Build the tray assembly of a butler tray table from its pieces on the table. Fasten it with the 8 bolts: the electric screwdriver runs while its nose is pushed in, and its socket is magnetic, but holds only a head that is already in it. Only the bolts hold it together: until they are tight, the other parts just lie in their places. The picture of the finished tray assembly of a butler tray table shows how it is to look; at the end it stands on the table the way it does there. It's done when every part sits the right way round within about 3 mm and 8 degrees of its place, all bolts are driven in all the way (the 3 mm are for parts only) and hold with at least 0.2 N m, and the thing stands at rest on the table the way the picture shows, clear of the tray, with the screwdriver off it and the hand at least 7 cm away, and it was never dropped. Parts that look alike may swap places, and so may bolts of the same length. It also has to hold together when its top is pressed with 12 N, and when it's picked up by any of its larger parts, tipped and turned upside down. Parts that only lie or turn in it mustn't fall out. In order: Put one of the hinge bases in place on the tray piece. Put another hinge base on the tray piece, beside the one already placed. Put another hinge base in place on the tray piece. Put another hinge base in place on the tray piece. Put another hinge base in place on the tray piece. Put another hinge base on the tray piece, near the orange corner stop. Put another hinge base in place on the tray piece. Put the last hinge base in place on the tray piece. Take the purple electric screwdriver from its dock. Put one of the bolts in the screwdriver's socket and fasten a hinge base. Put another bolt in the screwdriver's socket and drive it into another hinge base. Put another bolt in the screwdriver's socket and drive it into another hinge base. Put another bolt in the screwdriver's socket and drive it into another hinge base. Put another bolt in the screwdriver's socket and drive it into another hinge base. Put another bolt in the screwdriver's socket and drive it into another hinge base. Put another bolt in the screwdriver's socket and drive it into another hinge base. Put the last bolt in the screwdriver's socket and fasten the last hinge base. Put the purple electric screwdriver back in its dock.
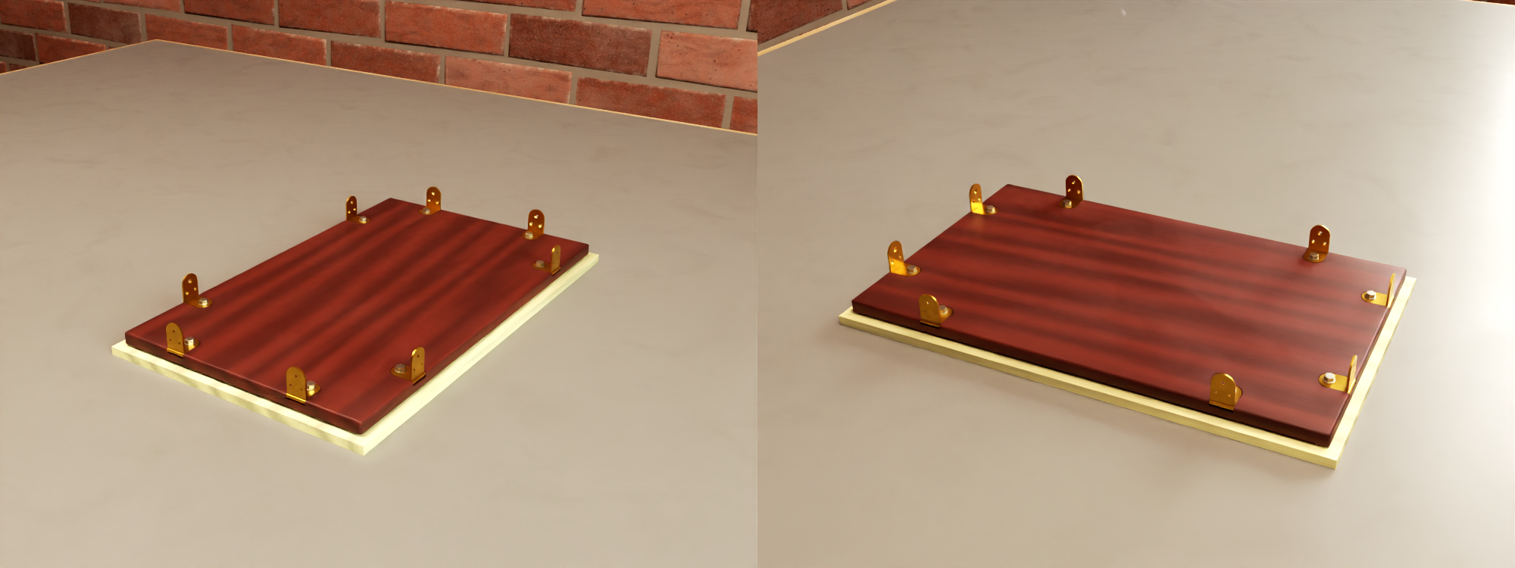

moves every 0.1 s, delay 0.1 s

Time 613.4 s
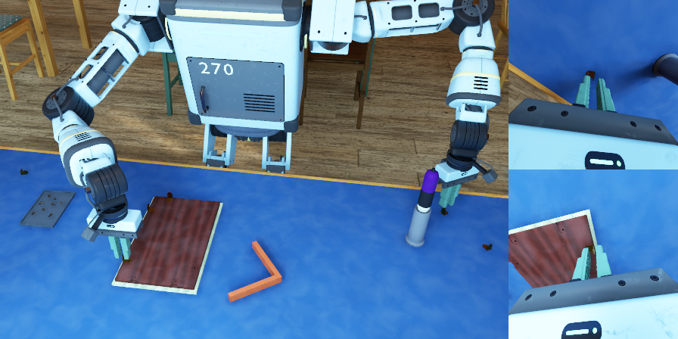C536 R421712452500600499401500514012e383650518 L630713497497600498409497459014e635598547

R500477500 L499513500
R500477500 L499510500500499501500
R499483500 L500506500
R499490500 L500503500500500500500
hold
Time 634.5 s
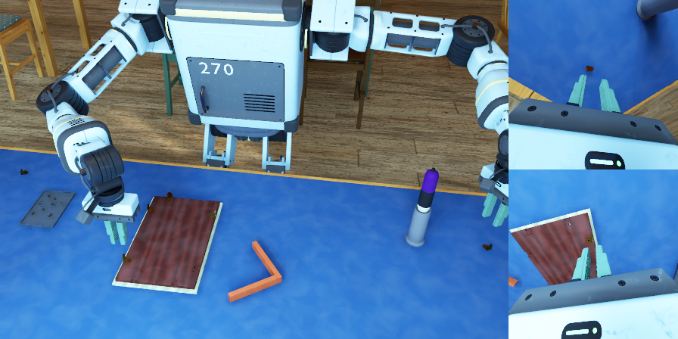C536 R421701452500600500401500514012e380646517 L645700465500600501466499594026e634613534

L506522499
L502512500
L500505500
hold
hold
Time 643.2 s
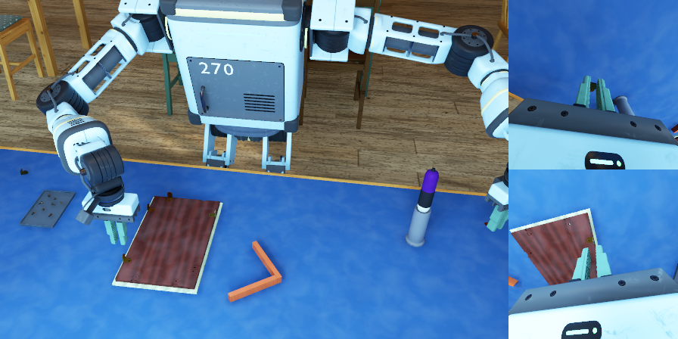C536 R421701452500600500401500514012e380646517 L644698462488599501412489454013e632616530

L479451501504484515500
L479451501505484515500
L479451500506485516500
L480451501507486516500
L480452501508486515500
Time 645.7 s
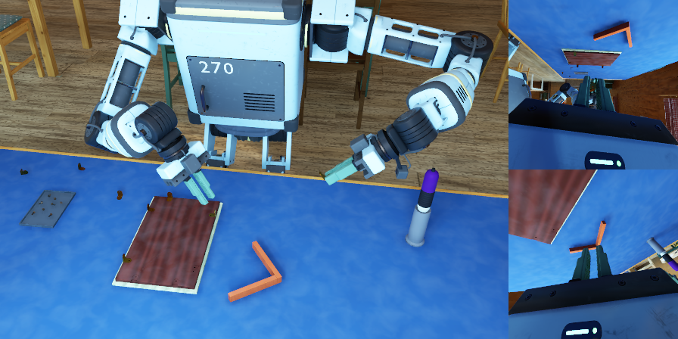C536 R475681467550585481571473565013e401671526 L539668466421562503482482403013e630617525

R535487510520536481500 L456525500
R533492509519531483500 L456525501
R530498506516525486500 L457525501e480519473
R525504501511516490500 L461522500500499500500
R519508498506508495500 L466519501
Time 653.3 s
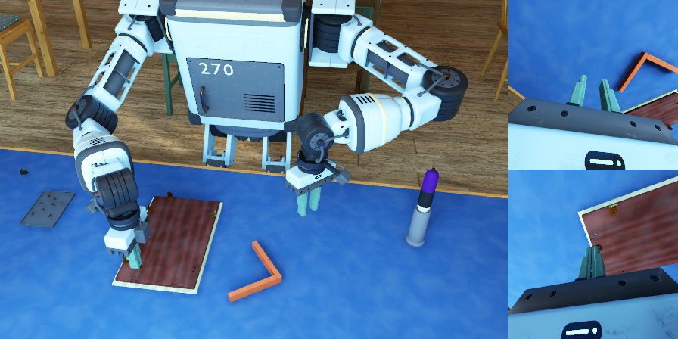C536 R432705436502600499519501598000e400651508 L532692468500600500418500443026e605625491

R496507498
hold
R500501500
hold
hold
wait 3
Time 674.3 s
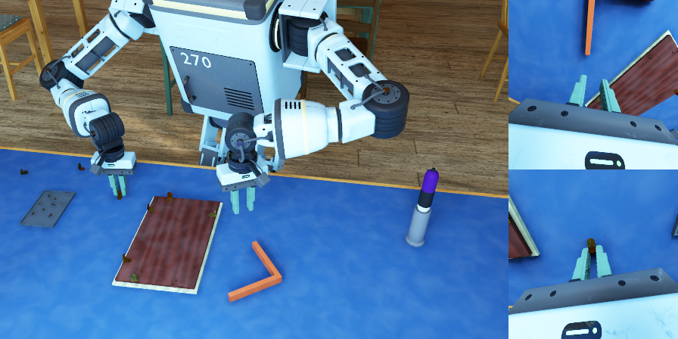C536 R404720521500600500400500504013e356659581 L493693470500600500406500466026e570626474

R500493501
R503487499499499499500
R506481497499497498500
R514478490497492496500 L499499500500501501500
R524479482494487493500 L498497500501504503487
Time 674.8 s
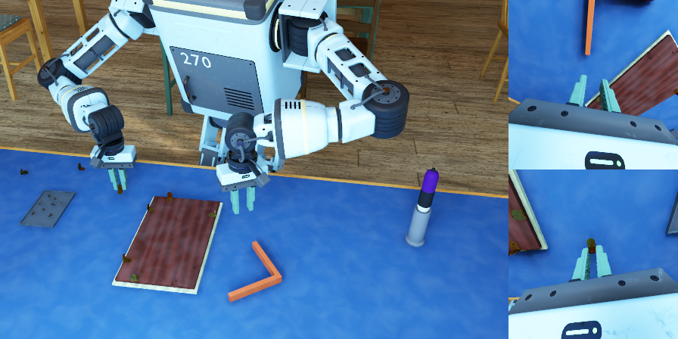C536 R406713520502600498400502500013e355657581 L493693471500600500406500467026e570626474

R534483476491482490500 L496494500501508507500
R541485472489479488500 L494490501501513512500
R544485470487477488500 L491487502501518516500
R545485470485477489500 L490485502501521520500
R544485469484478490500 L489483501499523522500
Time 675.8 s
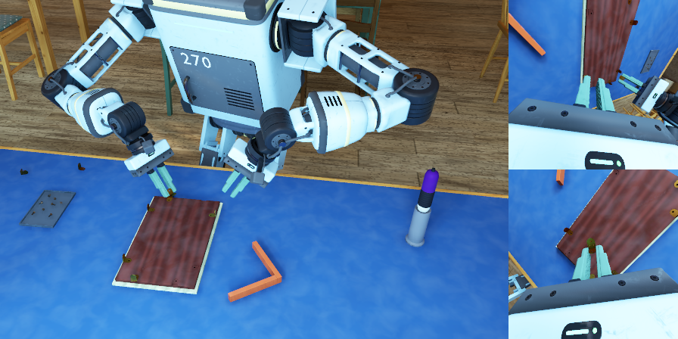C536 R448696491546583469432511427013e365657561 L485679472447584512420446526013e587623484

R536486475481484494500e503437456 L489494502495511514500
R536487474481485495500e513448460 L488501503496508510500
R534486475481486496500e519462467 L488506504498505506500
R526490481485489497500e517478478 L490508504499502503500
R516493488490493498500e512488488 L493507502
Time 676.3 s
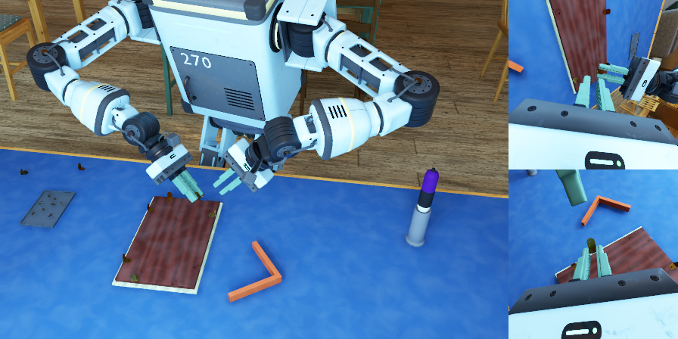C536 R467689477563565459455488412013e369630540 L479678473435574517437435542013e588626485

R507497494495497498500
hold
hold
hold
hold
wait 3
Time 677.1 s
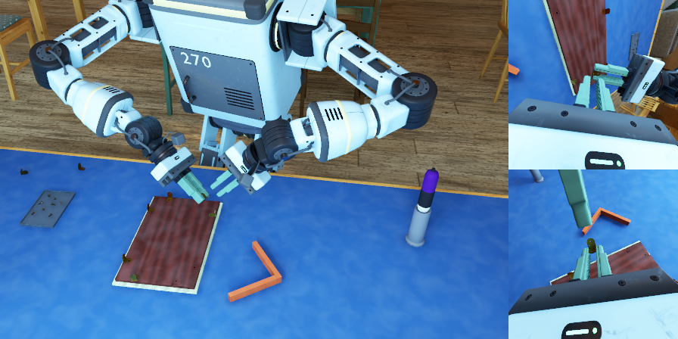C536 R470688475566561457458483411013e372627537 L477680474434574516437435542013e587626485

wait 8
L499501500
L497504500
L494507501
L492509502
L492509502
L492509501499500500500
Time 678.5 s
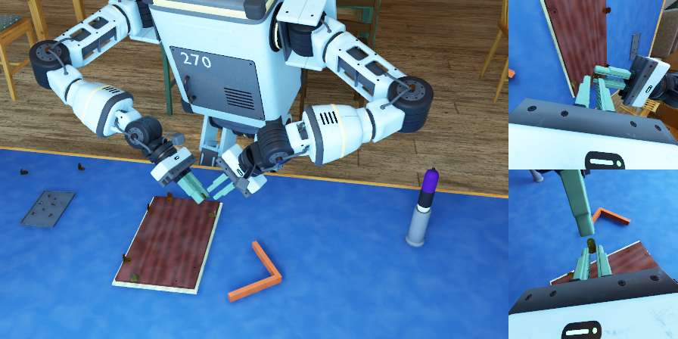C536 R470688475566562457458483411013e372627537 L475683474434574516437435542013e585628484

L494507500
L496505500
L497503501
L499501501
hold
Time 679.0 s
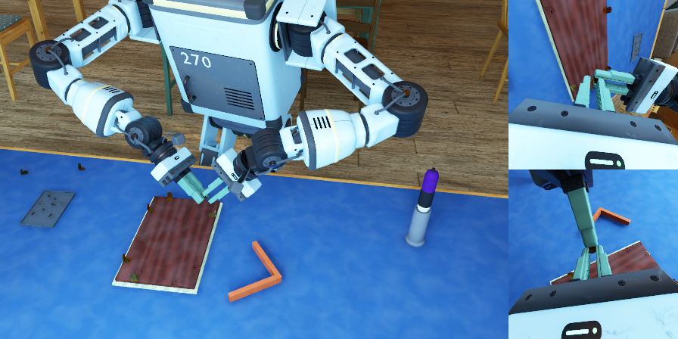C536 R470688475566561458458483411013e372627537 L472686474434574516437435543013e582630482

L500500500500500500487
L500500500
hold
hold
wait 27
R500500500500500500515
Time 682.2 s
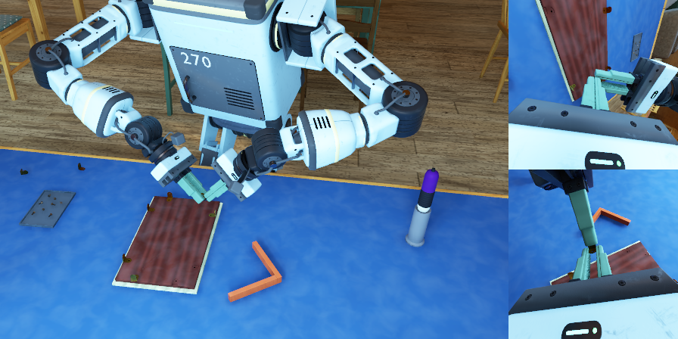C536 R470688475567561458458483411013e372627537 L472686475434574516437435543000e582630482

R500500500500500500513
hold
hold
hold
R498498501e498494499 L502498499
R495495503 L504496498500500499500e502494499
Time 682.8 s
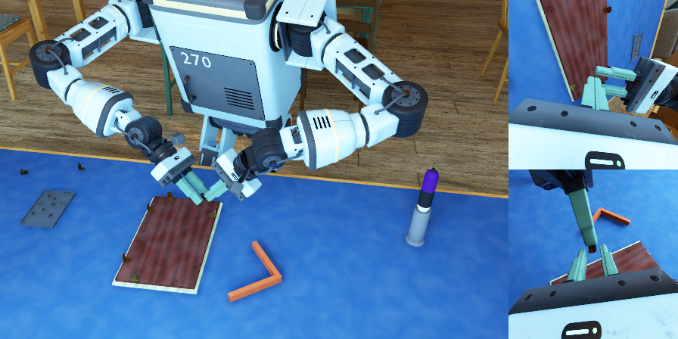C536 R470688475567561458458483411026e372627537 L472686475434574516437435543000e582630482

R488493508501501500500 L505497494500498496500
R481491515504503500500 L503501487501496491500
R473494520511509498500 L499511479501494484500
R466499524517514497500 L495519472501492479500
R461506528522519496500 L492525468500490476500
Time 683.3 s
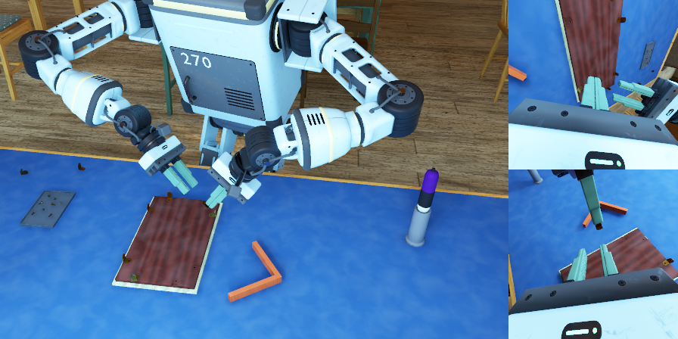C536 R460685483564565458450494414026e364623542 L474688467447584513424447537000e579628479

R458510531526523496500 L491527467499489474500
R457512533527526496500 L491526466497488474500
R457511533527527496500 L491525467496488475500e440498485
R458511532526528497500 L493523473496490479500
R457511531525530498500 L495521479497493484500
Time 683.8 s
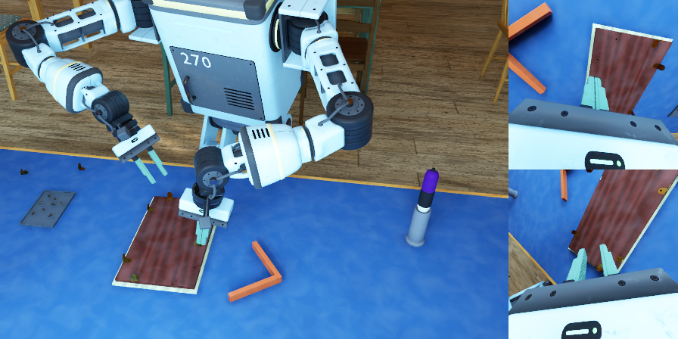C536 R437690499552579466419533452026e350622559 L469701450488599503403488520000e551629469

R458513531523530499500 L498519489498496491500
R459512531522531499500 L499512495499498496500
R458512532521531500500e488496533 L500506499
R456513532520532501500
R456512532519533502500 L500500500
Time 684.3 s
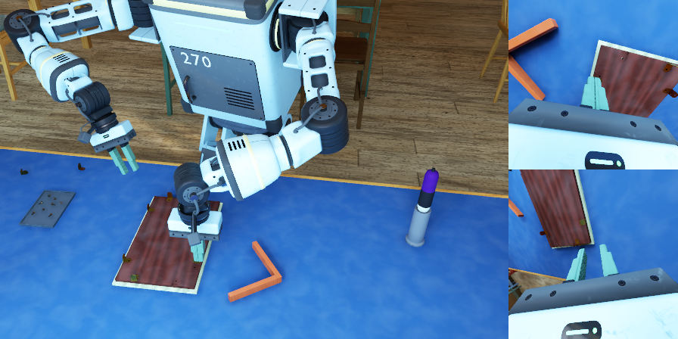C536 R414696517536590476411541519026e342621578 L468708445501600501401501514000e538631468

R455511533518534503500
R456511533516534503500 L500500500
R458511533515534504500
R457510532514535505500e498495531
R456509531512535506500
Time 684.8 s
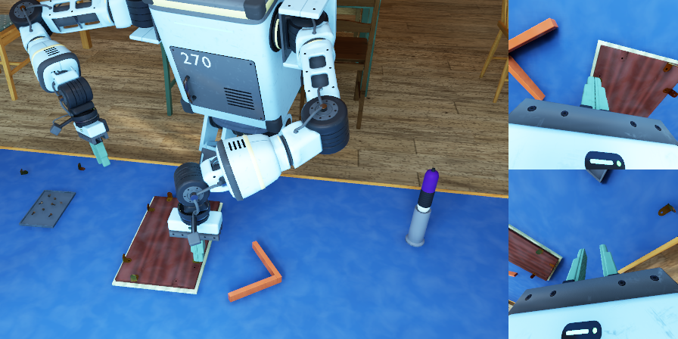C536 R390702535519597487443522579026e338619598 L468708445501600500401500514000e538632468

R456510531511535507500
R458511531510535507500
R465511527508530507500
R473512522505524506500
R483511514503515504500
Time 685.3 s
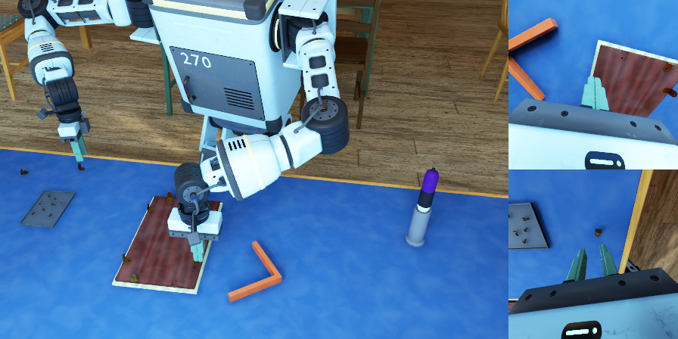C536 R369708551503600498499502600026e339618614 L468708445500600500401500514000e538632468

R491509507502507502500
R497505502
hold
hold
hold
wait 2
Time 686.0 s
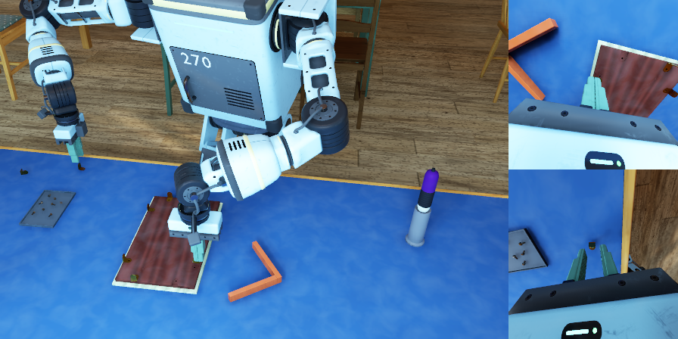C536 R365711553500600500509500600026e339618616 L468708445501600500401500514000e538632468

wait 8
L500501500
L500503500
L500505500
L500505499
L501505499
L501505499
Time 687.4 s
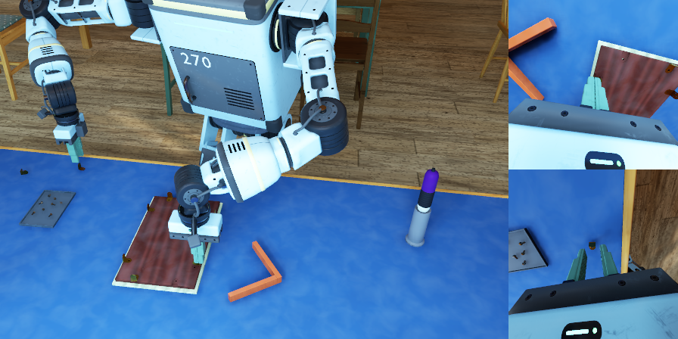C536 R365711553500600500509500600026e339618616 L468710445501600500401501514000e538633468

L500505499
L500504500
L500504500
L500505499
L500505499
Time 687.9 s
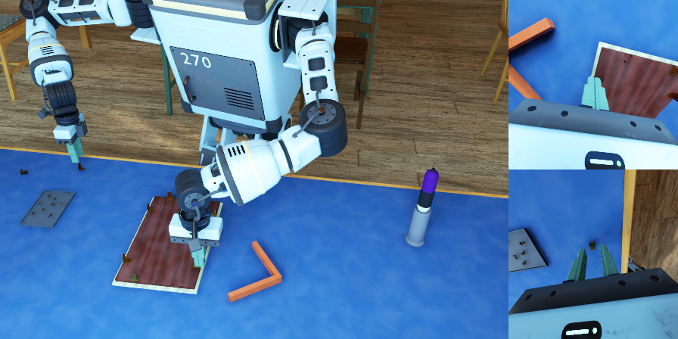C536 R365711553500600500509500600026e339618616 L468712445501600500401501514000e537634468

L500505500
L500505500
L500500500
hold
hold
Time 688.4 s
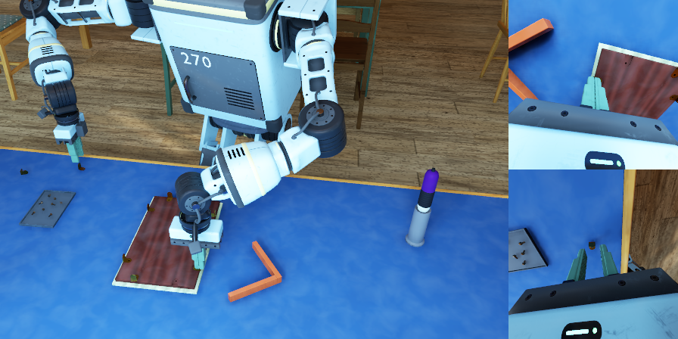C536 R365711554500600500509500600026e339618616 L468714445500600500401500514000e537635469

hold
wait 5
L501501501
hold
L501502502
L500502503
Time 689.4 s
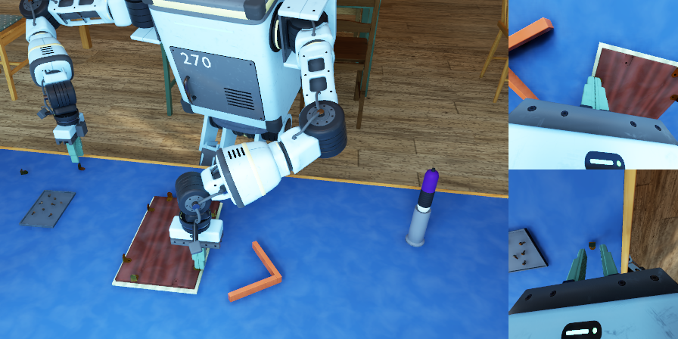C536 R365711553500600500509500600026e339618616 L468714445500600500401500514000e537635468

L500501503500500500500
L501501503
L501501502
hold
L500501502
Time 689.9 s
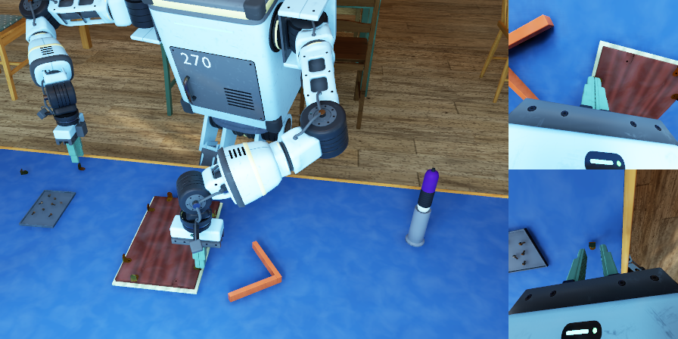C536 R365711553500600500509500600026e339618616 L468714446500600500401500514000e538635469

L499501501
L498501500
L496501499
L495501499
L496501500
hold
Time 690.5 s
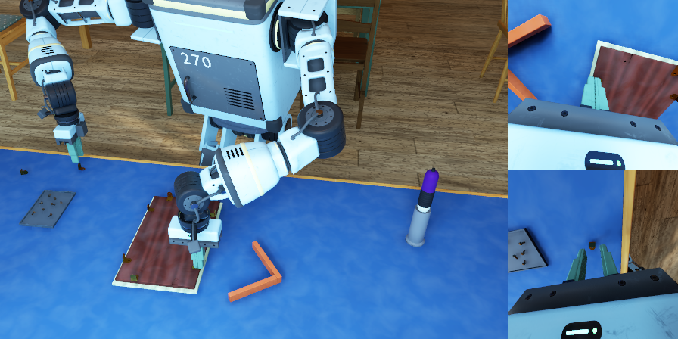C536 R365711553500600500509500600026e339618616 L467714446501600500401500514000e537635469

L499500500
hold
hold
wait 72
L500500500500500501514
L500500500500500501512
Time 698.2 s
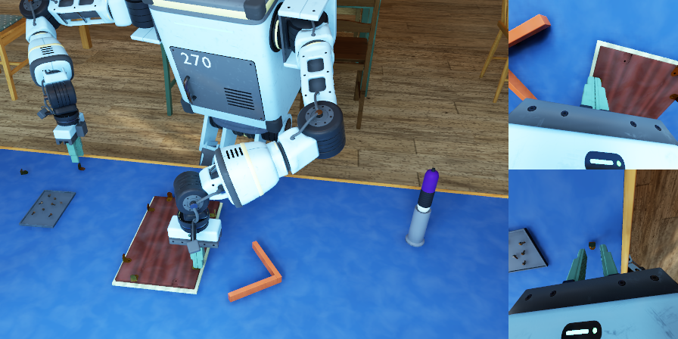C536 R365711553500600500509500600026e339618616 L467714446501600500401500514000e536635469

L500500500500500500500
hold
R500500500500499500488
R500500500500494500500 L500498499
R500500500500486501500 L500495499
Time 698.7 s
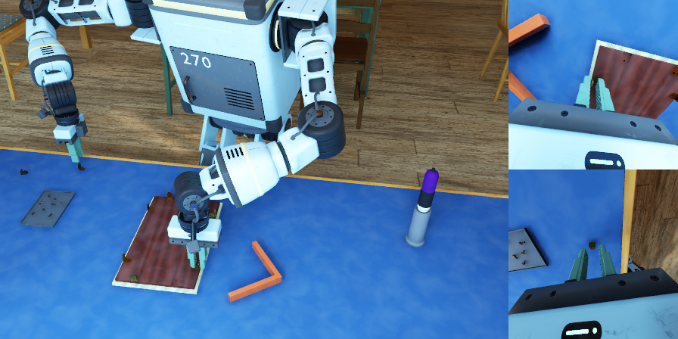C536 R365711553500600500507500600015e339618616 L467714446500600500401500514012e537635469

R500501500501473501500 L500489500
R501501500501462501500 L500483501
R500501499501455502500 L500478500
R500502499502452502500 L500477500
R499503500503451502500e499498493 L500480500
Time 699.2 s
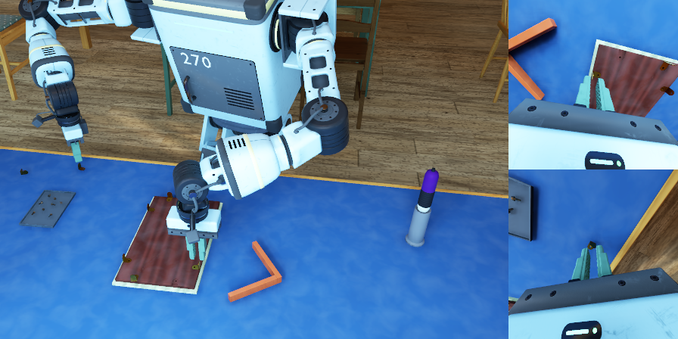C536 R365711553497600501447498585014e339619615 L467706446500600500401500514012e538632468

R499503500502453501500 L500486500
R499505499502462501500 L500493500
R500510501502472501500
R500512500501484500500
R500512500 L500499499
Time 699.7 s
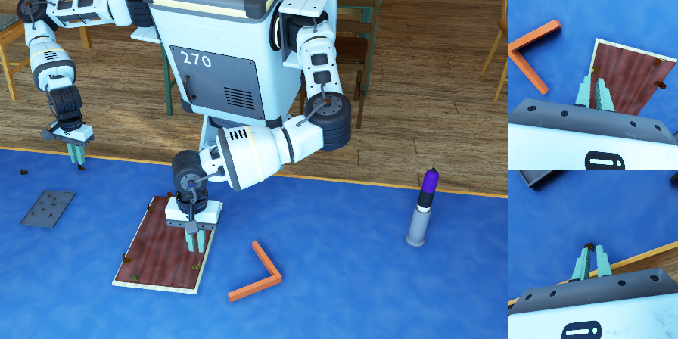C536 R365715553494600502405494530014e339619611 L467701446500600500401500514012e539629467

R500509501500499500500
R500505501500500500486
R500502500
hold
hold
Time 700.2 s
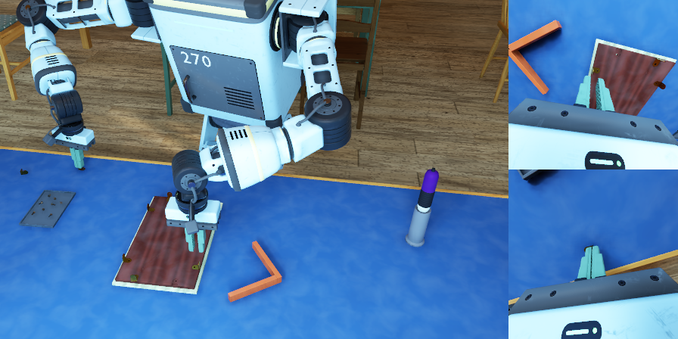C536 R365718553495600502404494528000e339621610 L467700446500600500401500514012e539629467

hold
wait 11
R499500500
R499497500
R499492500
R501484499
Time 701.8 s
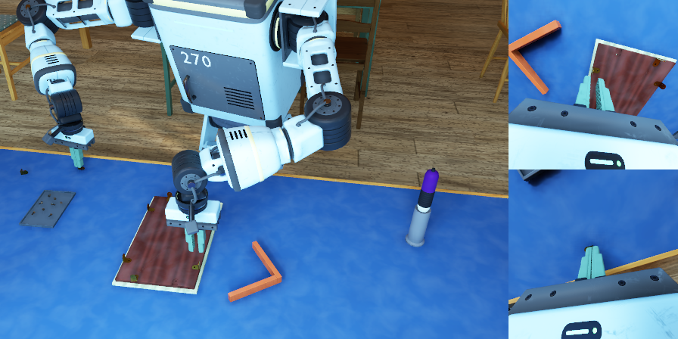C536 R365717553495600502404494528000e339620610 L467701446500600500401500514012e539629467

R503479498500502500500
R511479495500505500500
R521482491500508500500
R532488486499513500500e497501473
R541494482499517500500 Le500499498
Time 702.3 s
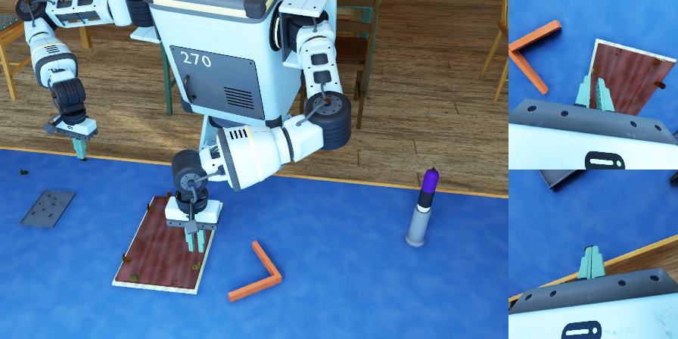C536 R372707550495600501407495537000e339618610 L467700446500600500401500514012e539629467

R546497480499518500500
R548498479499519499500
R548502481499519499500
R547500479499519499500
R547499479499520499500
